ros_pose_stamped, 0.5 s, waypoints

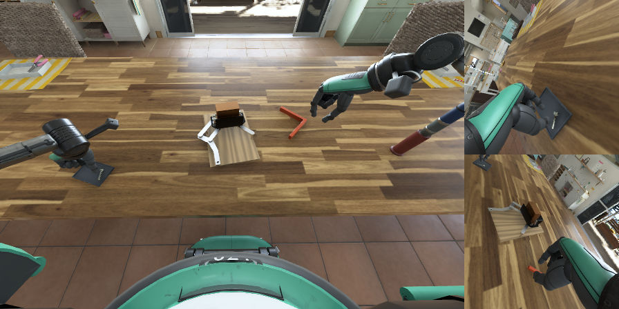R 474 -263 191, -1 0 -100, 69 72 0, 8, tips 15 30 124, 15 63 126, 6 43 74, -10 41 66, -21 39 60. L 390 470 46, -20 13 -97, -52 -85 -1, 7, tips 15 -31 125, 15 -63 125, 6 -44 74, -10 -40 66, -21 -39 60. Base. Head -1 49. Camera 137 -1 507, 54 -1 -84, -1 -100 0
right_pose: {position: {x: 0.4739, y: -0.2627, z: 0.1912}, orientation: {x: -0.371, y: -0.928, z: 0.002, w: 0.003}}
right_gripper: {position: 0.0077}
right_thumb: {thumb_x: 0.0150, thumb_y: 0.0304, thumb_z: 0.1244}
right_index: {index_x: 0.0152, index_y: 0.0632, index_z: 0.1257}
right_middle: {middle_x: 0.0059, middle_y: 0.0431, middle_z: 0.0743}
right_ring: {ring_x: -0.0099, ring_y: 0.0407, ring_z: 0.0655}
right_little: {little_x: -0.0213, little_y: 0.0390, little_z: 0.0595}
left_pose: {position: {x: 0.3896, y: 0.4697, z: 0.0456}, orientation: {x: -0.955, y: 0.269, z: 0.117, w: 0.036}}
left_gripper: {position: 0.0071}
left_thumb: {thumb_x: 0.0150, thumb_y: -0.0310, thumb_z: 0.1245}
left_index: {index_x: 0.0153, index_y: -0.0626, index_z: 0.1251}
left_middle: {middle_x: 0.0064, middle_y: -0.0437, middle_z: 0.0738}
left_ring: {ring_x: -0.0097, ring_y: -0.0404, ring_z: 0.0659}
left_little: {little_x: -0.0211, little_y: -0.0391, little_z: 0.0595}
base: {forward: 0.0000, left: 0.0000, turn_left: 0.000}
head: {pan: -0.013, tilt: 0.854}

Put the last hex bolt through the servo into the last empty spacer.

right_pose: {position: {x: 0.4737, y: -0.2627, z: 0.1913}, orientation: {x: -0.371, y: -0.928, z: 0.002, w: 0.003}}
right_gripper: {position: 0.0080}
right_thumb: {thumb_x: 0.0149, thumb_y: 0.0305, thumb_z: 0.1244}
right_index: {index_x: 0.0151, index_y: 0.0630, index_z: 0.1257}
right_middle: {middle_x: 0.0058, middle_y: 0.0432, middle_z: 0.0744}
right_ring: {ring_x: -0.0099, ring_y: 0.0407, ring_z: 0.0649}
right_little: {little_x: -0.0213, little_y: 0.0390, little_z: 0.0589}
left_pose: {position: {x: 0.3940, y: 0.4614, z: 0.0208}, orientation: {x: -0.968, y: 0.221, z: 0.119, w: 0.029}}
left_gripper: {position: 0.0076}
left_thumb: {thumb_x: 0.0149, thumb_y: -0.0311, thumb_z: 0.1245}
left_index: {index_x: 0.0150, index_y: -0.0626, index_z: 0.1250}
left_middle: {middle_x: 0.0064, middle_y: -0.0437, middle_z: 0.0739}
left_ring: {ring_x: -0.0097, ring_y: -0.0404, ring_z: 0.0660}
left_little: {little_x: -0.0210, little_y: -0.0393, little_z: 0.0595}
